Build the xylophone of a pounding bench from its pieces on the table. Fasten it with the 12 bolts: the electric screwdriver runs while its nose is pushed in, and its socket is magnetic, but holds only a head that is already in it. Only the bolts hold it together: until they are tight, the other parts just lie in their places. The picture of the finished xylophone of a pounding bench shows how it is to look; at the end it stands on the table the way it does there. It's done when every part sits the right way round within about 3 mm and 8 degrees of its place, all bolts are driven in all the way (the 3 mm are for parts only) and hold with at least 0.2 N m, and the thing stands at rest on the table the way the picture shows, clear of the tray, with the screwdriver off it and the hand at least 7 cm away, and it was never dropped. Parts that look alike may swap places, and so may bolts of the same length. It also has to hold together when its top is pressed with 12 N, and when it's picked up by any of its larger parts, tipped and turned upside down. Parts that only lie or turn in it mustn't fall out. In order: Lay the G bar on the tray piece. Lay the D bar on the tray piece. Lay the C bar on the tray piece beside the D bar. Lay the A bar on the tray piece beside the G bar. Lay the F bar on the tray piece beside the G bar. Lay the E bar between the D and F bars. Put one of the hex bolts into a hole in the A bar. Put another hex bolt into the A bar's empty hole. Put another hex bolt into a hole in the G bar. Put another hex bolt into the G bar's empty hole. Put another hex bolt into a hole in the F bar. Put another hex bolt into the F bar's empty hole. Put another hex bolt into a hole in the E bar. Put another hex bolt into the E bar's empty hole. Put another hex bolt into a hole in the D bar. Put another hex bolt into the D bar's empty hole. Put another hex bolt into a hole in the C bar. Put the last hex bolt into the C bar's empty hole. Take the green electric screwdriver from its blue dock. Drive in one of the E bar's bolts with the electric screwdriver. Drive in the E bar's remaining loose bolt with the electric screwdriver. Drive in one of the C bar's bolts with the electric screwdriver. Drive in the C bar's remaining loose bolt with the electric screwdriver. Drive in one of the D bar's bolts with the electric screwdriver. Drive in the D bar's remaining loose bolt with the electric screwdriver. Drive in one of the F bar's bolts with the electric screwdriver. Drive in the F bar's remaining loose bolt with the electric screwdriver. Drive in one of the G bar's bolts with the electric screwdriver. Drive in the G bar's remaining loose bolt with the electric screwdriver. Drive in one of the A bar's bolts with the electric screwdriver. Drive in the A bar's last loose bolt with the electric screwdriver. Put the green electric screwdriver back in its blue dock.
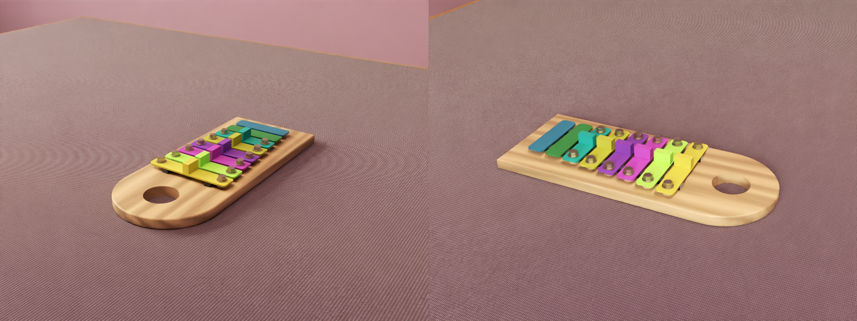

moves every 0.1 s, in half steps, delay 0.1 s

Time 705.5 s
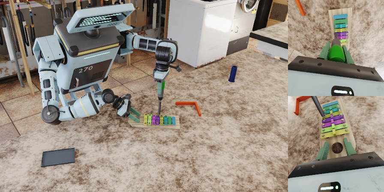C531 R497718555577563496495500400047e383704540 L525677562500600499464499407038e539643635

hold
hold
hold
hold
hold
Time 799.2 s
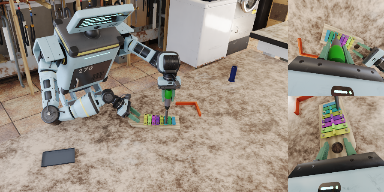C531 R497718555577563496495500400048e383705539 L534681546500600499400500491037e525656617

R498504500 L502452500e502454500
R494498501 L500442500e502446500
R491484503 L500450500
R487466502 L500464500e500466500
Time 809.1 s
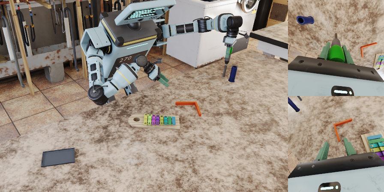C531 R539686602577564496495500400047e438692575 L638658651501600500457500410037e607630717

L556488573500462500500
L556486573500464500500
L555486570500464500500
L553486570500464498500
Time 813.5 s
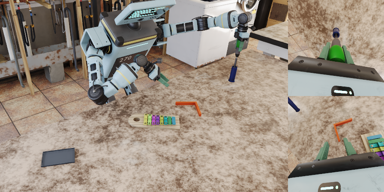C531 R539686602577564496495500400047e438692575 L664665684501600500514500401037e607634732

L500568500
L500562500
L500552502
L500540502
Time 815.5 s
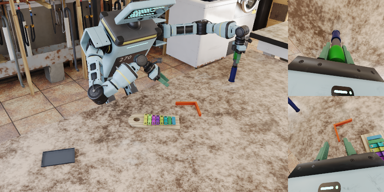C531 R539686602577564496495500400047e438692575 L664685684501600500514500401048e608642736

hold
L500496500
L500486500
L500474498
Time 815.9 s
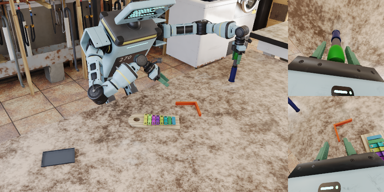C531 R539686602577564496495500400047e438692575 L664684684501600500514500401062e608641736

L500456498
L500442500
L500434500
L502436500
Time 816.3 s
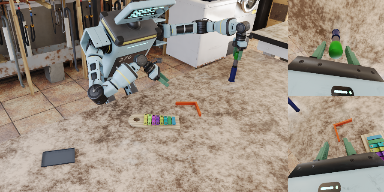C531 R539686602577564496495500400047e438692575 L664674684501600500514500401062e608638733

L500446500
L500460500
L500480502
hold
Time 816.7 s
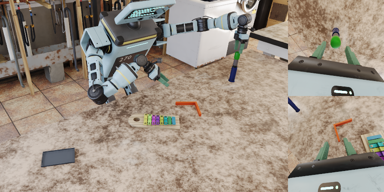C531 R539686602577564496495500400047e438692575 L664664684501600500514500401062e607634731

hold
hold
hold
hold
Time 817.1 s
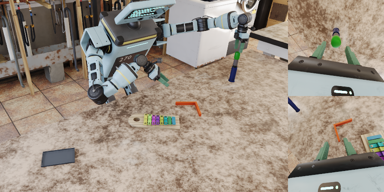C531 R539686602577564496495500400047e438692575 L664664684501600500514500401062e607634731

hold
hold
hold
hold
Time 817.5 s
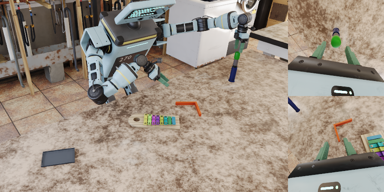C531 R539686602577564496495500400047e438692575 L664664684501600500514500401062e607634731

done
